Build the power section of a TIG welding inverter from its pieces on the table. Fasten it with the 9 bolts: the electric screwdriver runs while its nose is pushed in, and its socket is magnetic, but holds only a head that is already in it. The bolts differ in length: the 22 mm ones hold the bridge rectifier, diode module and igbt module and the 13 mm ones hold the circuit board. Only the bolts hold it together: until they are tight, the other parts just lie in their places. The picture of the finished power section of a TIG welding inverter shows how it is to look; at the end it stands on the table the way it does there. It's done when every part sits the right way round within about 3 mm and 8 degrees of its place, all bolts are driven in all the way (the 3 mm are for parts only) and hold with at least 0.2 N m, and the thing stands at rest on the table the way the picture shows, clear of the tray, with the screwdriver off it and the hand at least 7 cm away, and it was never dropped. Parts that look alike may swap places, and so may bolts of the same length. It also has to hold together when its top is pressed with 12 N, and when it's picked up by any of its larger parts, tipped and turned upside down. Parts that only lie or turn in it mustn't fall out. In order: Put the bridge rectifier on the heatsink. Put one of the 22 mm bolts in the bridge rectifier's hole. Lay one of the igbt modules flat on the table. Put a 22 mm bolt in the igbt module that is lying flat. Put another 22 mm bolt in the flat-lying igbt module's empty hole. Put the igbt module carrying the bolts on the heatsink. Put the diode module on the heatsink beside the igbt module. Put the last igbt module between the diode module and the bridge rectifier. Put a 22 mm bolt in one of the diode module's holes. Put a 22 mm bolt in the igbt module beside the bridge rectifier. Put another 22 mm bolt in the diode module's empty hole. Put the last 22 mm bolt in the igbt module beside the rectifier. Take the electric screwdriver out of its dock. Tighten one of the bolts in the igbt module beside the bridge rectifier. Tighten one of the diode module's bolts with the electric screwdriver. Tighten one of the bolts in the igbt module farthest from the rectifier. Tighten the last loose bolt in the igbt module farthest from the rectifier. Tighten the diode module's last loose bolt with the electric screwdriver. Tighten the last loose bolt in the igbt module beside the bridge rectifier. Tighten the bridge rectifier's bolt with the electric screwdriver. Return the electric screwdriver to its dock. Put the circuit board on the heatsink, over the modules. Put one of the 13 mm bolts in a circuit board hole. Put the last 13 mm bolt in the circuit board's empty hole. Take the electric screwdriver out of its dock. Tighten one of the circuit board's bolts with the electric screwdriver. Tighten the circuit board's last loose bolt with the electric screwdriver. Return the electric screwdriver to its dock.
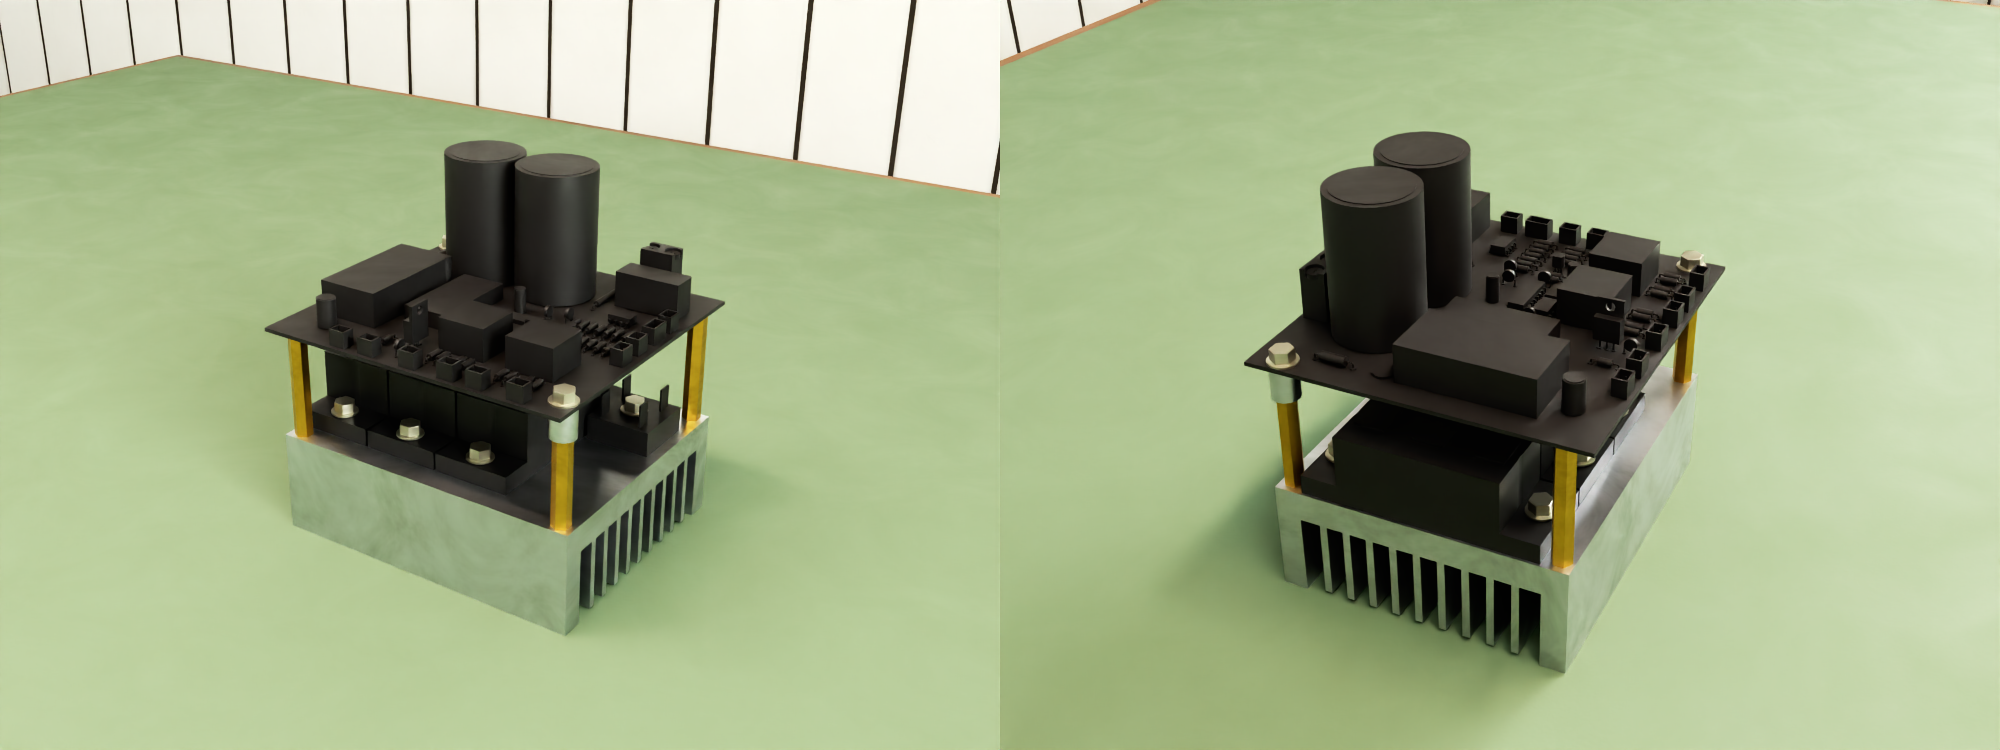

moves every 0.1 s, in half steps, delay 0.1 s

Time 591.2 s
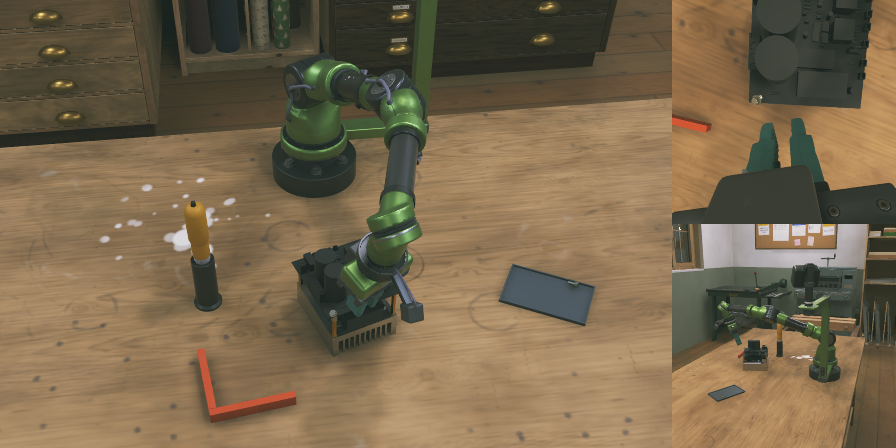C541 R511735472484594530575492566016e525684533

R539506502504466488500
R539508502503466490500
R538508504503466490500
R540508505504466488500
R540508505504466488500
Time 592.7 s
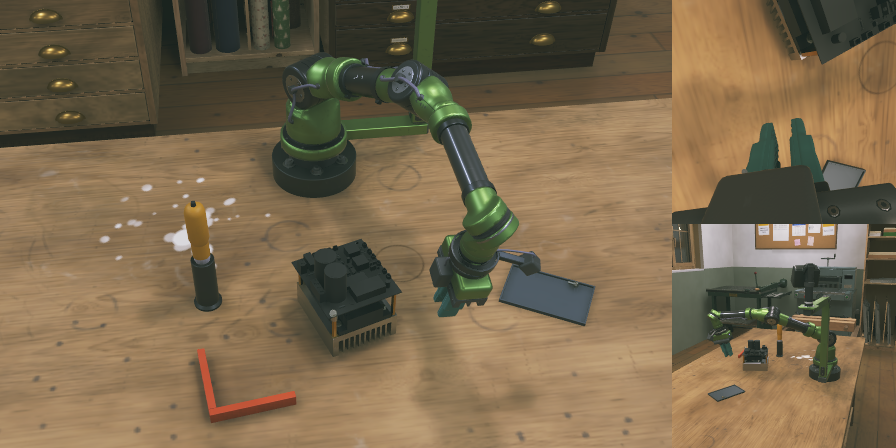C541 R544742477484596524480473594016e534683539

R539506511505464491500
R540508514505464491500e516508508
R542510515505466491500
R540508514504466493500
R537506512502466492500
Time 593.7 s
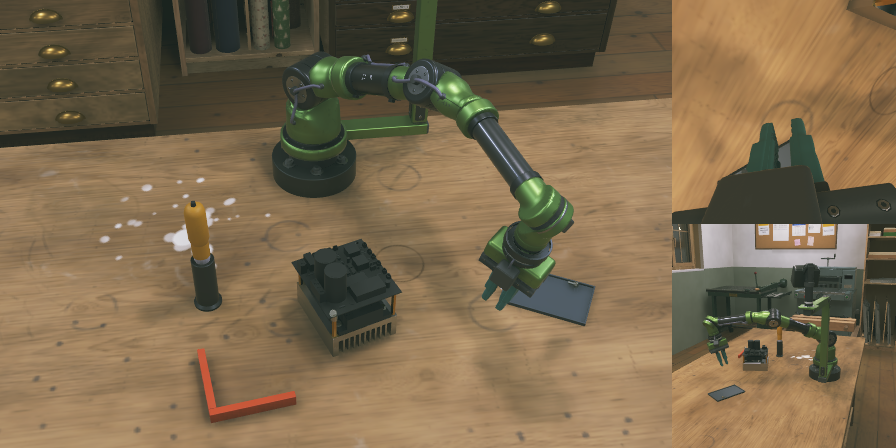C541 R565746485485597520422476558016e540684543

R536510521504464493500
R536510521502464492500
R536508521502464492500
R536506521504464493500
R536506521504464493500
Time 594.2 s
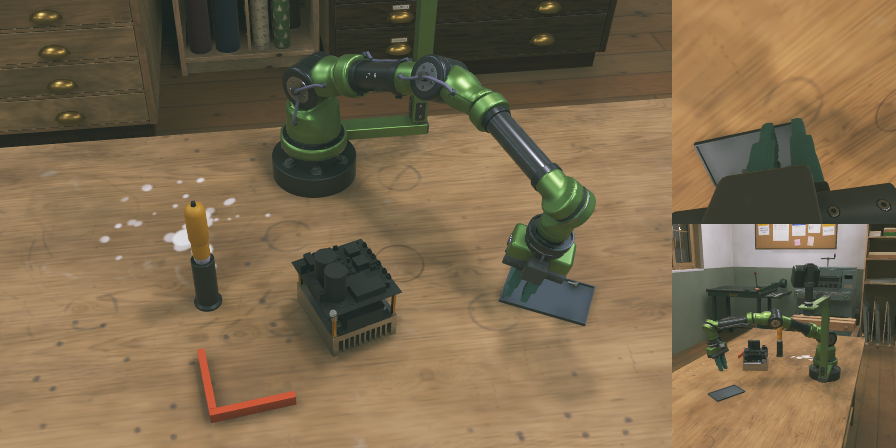C541 R575748491485597518406481527016e543684547

R537508524504464493500
R536506523504464493500
R537506524503464495500
R537506524503464495500
R536508523504464493500
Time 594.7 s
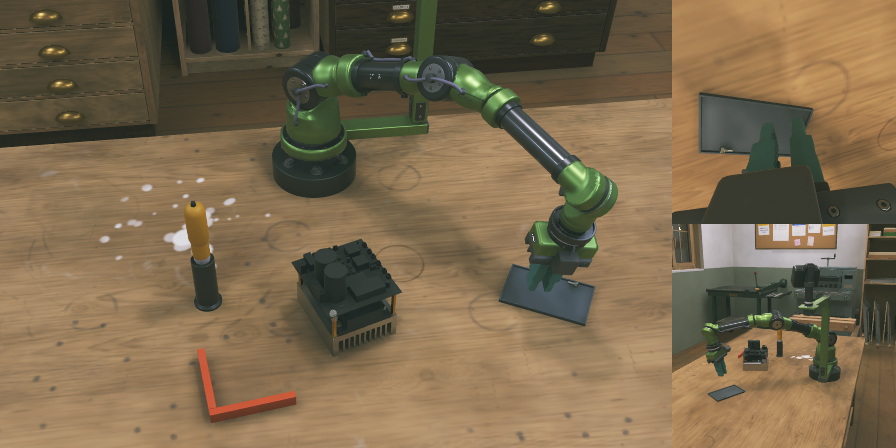C541 R585750497485598516401486492016e546685550

R535508525504464493500
R534508526503464495500
R534508526503464495500
R532508525503464495500
R533508528503464495500
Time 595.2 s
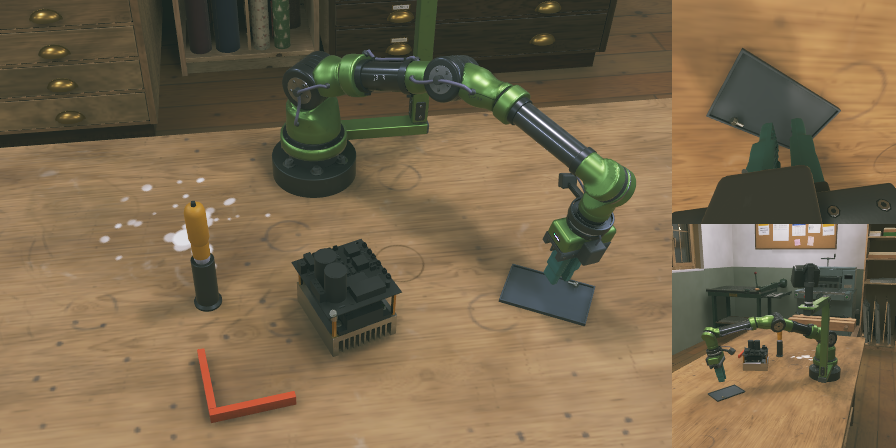C541 R594752504486598514409493459016e549686552

R530508529505464496500
R530508529505464496500
R530510529503466495500
R527514527503468495500
R520520522502476496500
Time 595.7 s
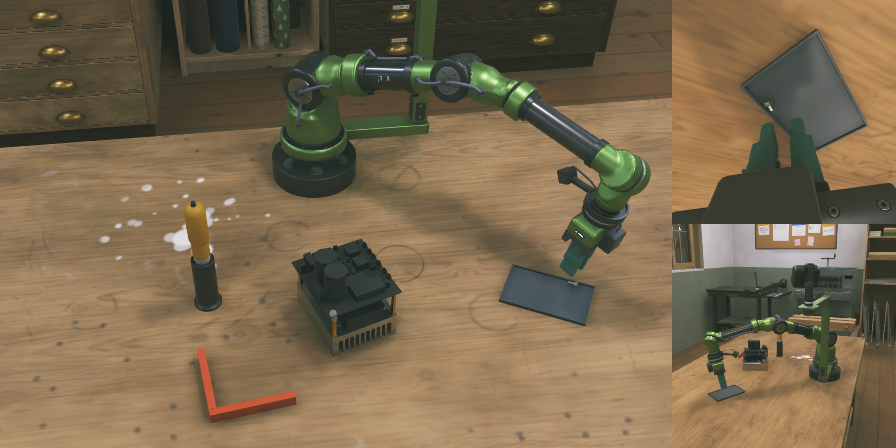C541 R602755512486598512428498431016e552688556

R514524516501484498500
R509522509501490498500
R503518504
R500510500
hold
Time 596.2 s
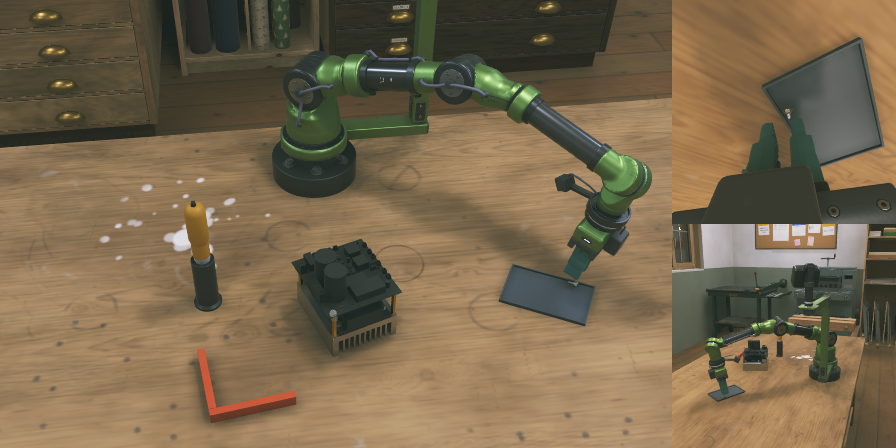C541 R605760515486598512436500423016e554690557

hold
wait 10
R498502499
R496506495
R495512493
R498518495
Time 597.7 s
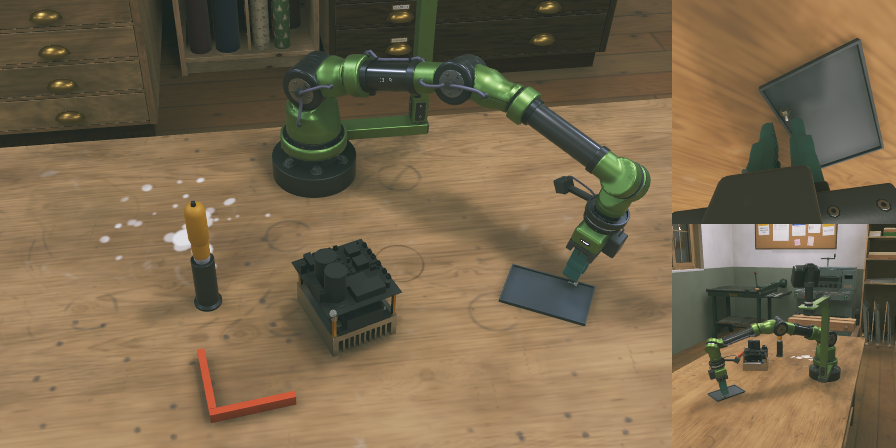C541 R604761514486598512436500423016e554690557

R500520500
R500516500
R500512500500504500500
R500506500500516500500
R498502499499528502500
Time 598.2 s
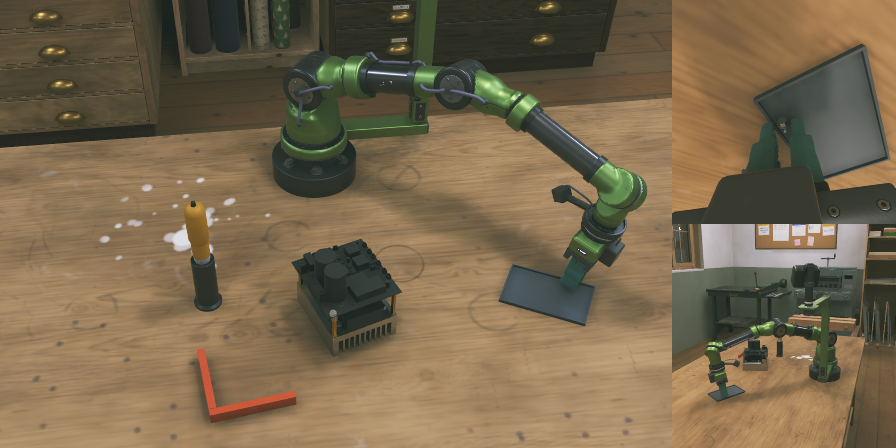C541 R604765514486598512434500425016e554692556

R499500497500532500500
R500500496500532500500
R497498496500532500500
R498500499500532500500
R498500499500532500500
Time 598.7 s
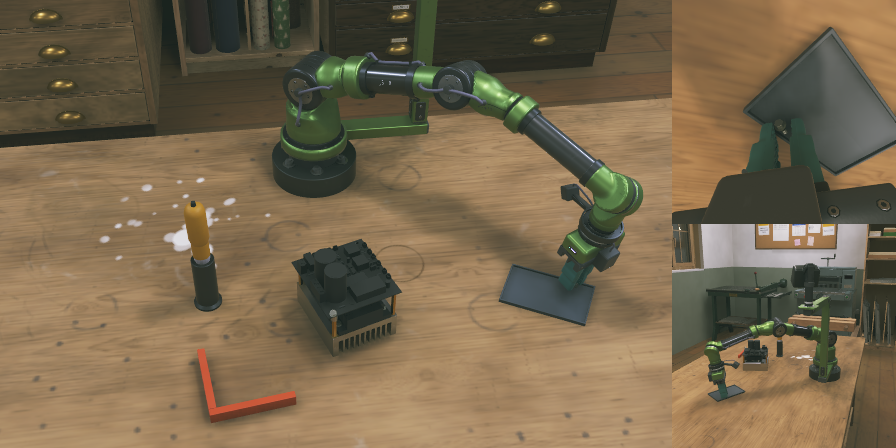C541 R604765513490598515415500448016e553691555

R498500499500532500500e501494507
R498500499500532500500
R498500499500532500500
R498500499500532500500
R498500499500528500500
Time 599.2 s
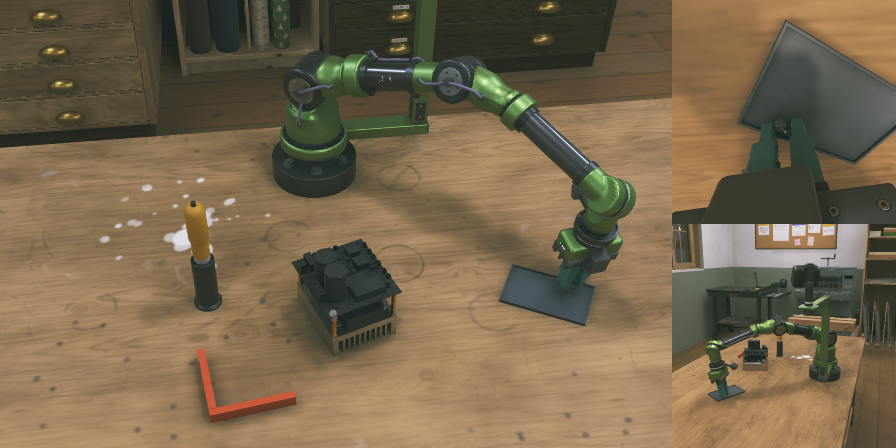C541 R603765513495598518403499476016e553689556

R500502500500516500500
R499504502
R499506502
R500504500
hold
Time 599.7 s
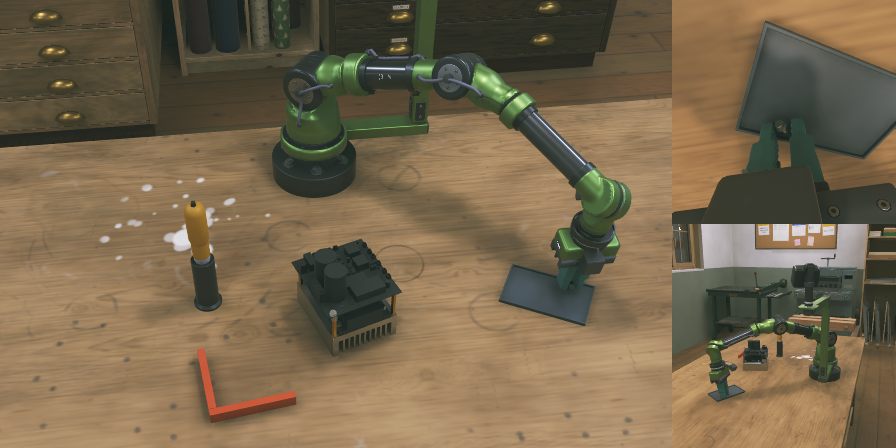C541 R603766513497598518401499486016e553688557

R498502499
R498502499500500500484
hold
hold
hold
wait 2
